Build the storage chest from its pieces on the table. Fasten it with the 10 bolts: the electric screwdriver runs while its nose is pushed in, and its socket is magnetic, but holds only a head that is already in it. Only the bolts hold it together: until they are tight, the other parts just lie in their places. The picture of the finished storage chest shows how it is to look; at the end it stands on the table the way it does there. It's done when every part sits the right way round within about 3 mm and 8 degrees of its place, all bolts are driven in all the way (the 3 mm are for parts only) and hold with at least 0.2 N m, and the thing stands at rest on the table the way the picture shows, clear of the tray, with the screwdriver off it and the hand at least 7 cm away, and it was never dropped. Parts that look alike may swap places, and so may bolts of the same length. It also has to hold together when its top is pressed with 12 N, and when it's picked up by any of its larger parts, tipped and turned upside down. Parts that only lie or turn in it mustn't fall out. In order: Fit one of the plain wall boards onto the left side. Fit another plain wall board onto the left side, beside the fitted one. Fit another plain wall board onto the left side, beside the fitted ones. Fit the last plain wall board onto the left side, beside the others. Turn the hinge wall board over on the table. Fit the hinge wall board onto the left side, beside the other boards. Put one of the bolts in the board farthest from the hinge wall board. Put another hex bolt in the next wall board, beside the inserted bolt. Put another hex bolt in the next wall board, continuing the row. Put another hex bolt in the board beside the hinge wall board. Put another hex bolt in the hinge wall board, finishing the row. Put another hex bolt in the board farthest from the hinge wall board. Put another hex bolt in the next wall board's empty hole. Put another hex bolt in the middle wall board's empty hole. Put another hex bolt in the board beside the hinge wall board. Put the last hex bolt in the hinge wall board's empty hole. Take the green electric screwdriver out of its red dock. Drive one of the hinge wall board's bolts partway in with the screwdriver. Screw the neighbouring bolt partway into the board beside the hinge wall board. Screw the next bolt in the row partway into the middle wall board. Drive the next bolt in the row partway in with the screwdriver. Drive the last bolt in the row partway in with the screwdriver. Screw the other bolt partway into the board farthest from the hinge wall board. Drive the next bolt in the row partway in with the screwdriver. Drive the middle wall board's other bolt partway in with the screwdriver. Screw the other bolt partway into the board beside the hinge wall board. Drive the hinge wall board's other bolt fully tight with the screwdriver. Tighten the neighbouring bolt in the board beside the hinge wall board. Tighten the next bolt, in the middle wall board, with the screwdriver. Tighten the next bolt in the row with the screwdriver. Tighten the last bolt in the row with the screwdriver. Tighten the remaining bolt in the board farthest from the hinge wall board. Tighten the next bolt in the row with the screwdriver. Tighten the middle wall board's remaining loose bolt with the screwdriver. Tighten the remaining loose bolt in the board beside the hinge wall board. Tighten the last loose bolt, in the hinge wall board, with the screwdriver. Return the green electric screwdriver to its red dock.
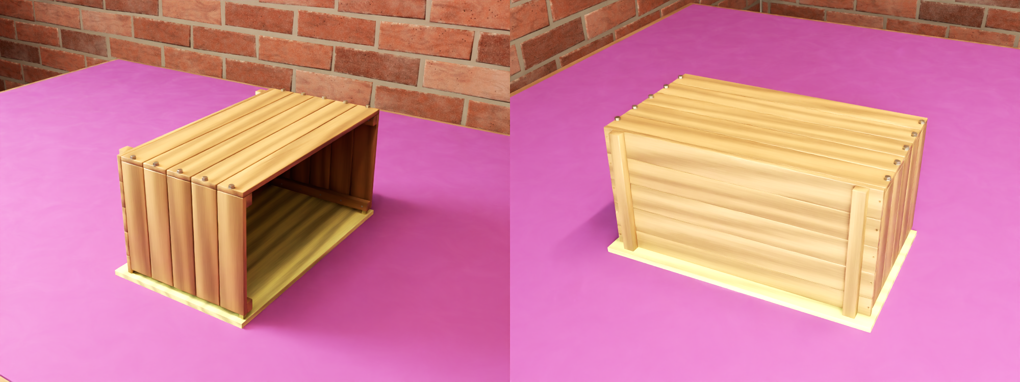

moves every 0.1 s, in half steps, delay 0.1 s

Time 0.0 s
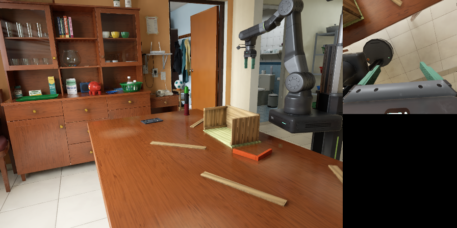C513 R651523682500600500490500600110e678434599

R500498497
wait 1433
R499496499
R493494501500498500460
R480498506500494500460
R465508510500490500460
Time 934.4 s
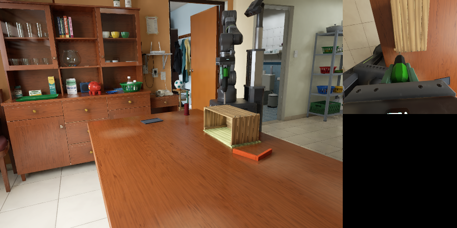C513 R588534608500600500406500466033e611431686

R499506501
hold
hold
hold
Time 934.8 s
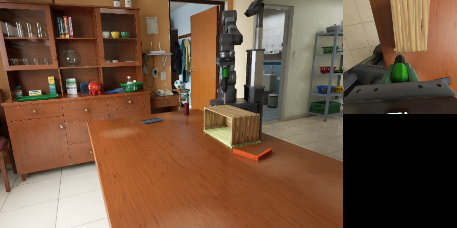C513 R588534608500600500406500466033e611431686

hold
hold
hold
hold
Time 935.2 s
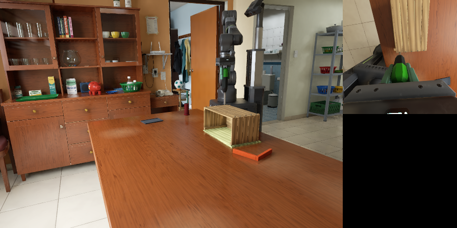C513 R588534608500600500406500466033e611431686

hold
hold
hold
R500504500
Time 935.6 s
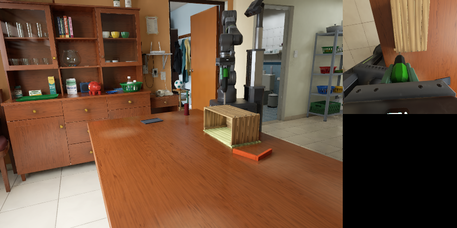C513 R588534608500600500406500466033e611431686

hold
R499506501
hold
hold
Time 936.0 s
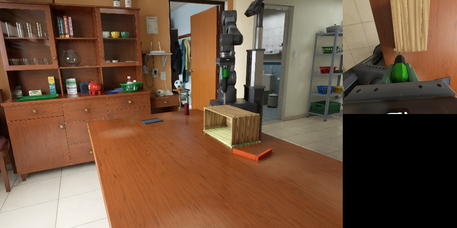C513 R588534608500600500406501466033e611431685

hold
hold
hold
hold
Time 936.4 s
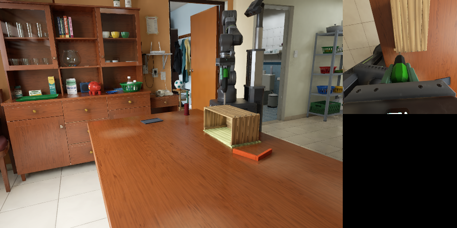C513 R588534608500600500406501466033e611431685

hold
hold
hold
hold
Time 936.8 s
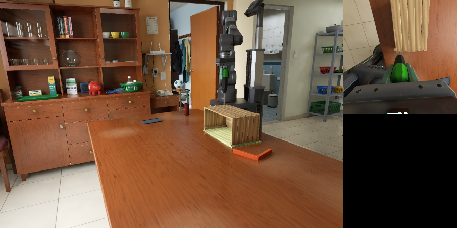C513 R588535608501600500406501466033e611431685

hold
R500500503
R500498503
R500490503
